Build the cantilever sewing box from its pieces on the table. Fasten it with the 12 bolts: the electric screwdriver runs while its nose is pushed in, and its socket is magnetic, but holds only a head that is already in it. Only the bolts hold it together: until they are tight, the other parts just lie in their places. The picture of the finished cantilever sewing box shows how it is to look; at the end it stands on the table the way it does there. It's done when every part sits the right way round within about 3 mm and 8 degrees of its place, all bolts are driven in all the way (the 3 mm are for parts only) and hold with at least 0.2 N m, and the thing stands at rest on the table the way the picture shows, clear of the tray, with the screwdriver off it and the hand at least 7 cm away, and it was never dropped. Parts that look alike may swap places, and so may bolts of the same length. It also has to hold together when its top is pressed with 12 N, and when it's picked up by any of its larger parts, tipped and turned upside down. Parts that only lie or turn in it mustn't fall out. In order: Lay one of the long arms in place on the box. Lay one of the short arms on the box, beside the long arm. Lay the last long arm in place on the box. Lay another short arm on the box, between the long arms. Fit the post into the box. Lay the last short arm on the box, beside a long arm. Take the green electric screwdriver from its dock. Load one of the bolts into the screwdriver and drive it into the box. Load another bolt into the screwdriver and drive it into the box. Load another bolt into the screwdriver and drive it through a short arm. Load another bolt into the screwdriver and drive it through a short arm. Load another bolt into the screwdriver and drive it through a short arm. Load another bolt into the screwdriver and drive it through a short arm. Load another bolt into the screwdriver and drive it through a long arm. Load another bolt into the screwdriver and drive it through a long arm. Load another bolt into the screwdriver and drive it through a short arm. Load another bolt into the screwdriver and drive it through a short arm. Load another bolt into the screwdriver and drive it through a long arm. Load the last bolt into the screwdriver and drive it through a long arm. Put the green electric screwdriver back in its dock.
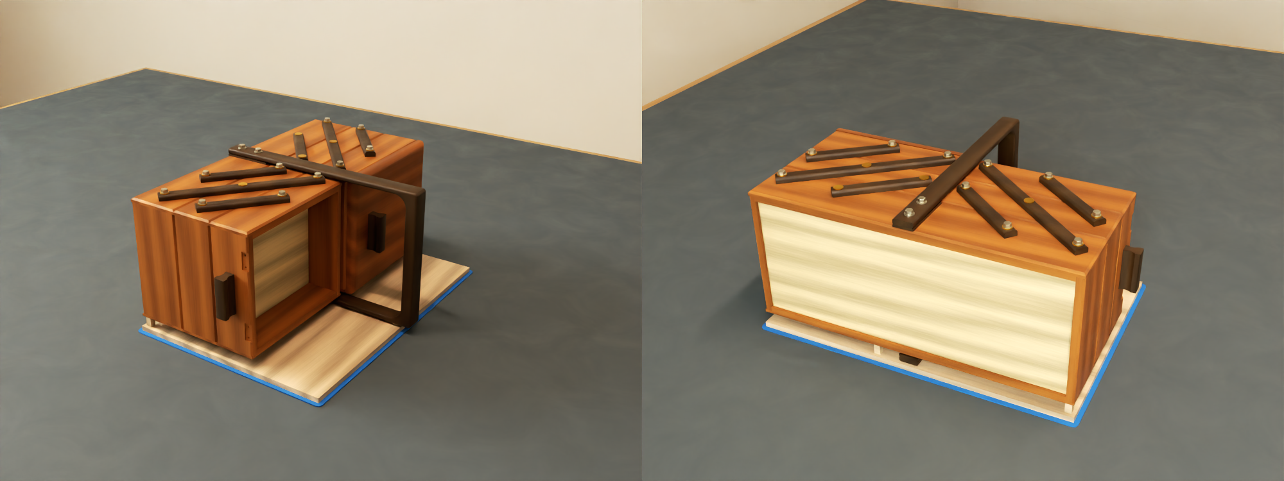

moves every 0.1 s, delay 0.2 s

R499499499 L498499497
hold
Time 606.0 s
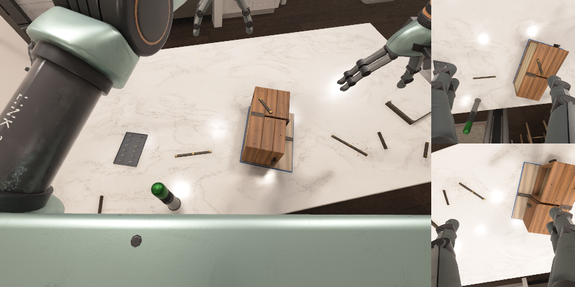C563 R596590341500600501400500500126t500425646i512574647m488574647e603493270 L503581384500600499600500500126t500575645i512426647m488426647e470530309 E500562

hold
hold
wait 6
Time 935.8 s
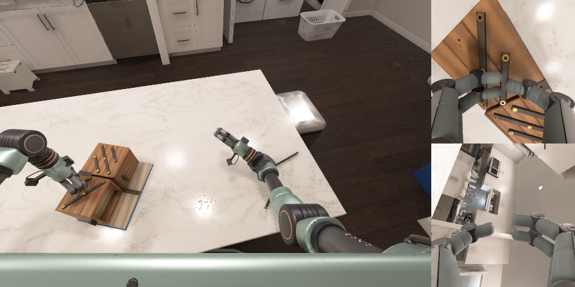C556 R498651367419469549497418443022t500480630i512519631m488519631e551624273 L377661312509599492435512575004t500511629i512490630m488490630e370594239 E500556

L501504499
L501503499
L501503499
L501504499
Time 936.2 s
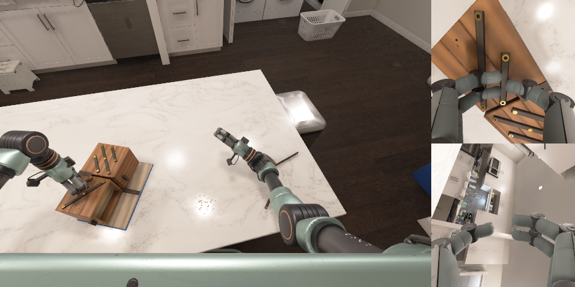C556 R498651367419469549497418443022t500480630i512519631m488519631e551624273 L377662312509599492435512575004t500511629i512490630m488490630e371595239 E500556

L501504499
L501503499
L501502499
L500501499
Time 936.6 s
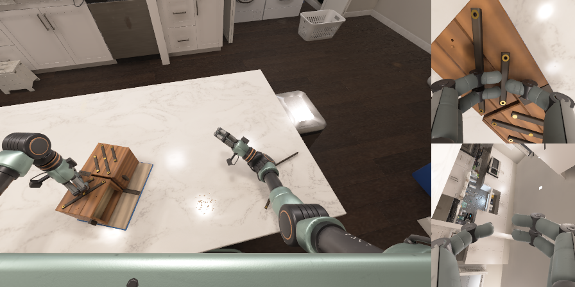C556 R498651367419469549497418443022t500480630i512519631m488519631e551624273 L377664312509599492435512575004t500511629i512490630m488490630e372597239 E500556

L501499499
L501498499
hold
hold
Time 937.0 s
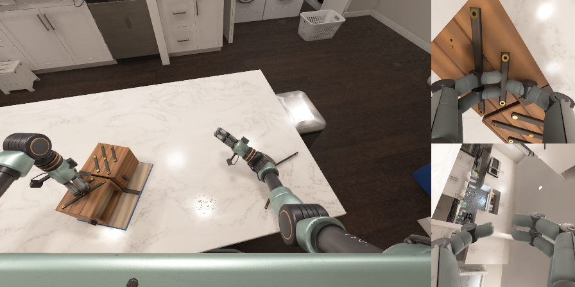C556 R498651367419469549497418443022t500480630i512519631m488519631e551624274 L377665313509599492435512575004t500511629i512490630m488490630e372598239 E500556

hold
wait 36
L501500499
hold
L501500499
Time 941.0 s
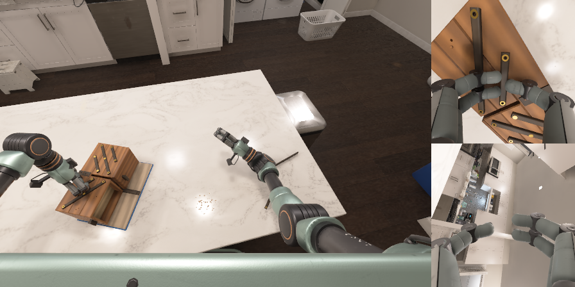C556 R498651367419469549497418443022t500480630i512519631m488519631e551624273 L377665312509599492435512575004t500511629i512490630m488490630e372598239 E500556

hold
L501500499t500498500
hold
hold
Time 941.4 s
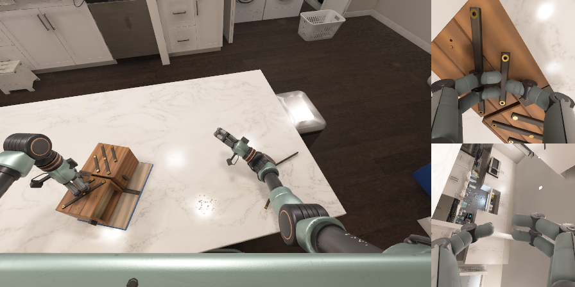C556 R498651367419469549497418443022t500480630i512519631m488519631e551624274 L377665313509599492435512575004t500511629i512490630m488490630e372598239 E500556

Li500502499
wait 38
Lt500499500
L501500499i500501500m500501500
L501501499t500501500i500499500m500499500
Lt500502500i500498500m500498500
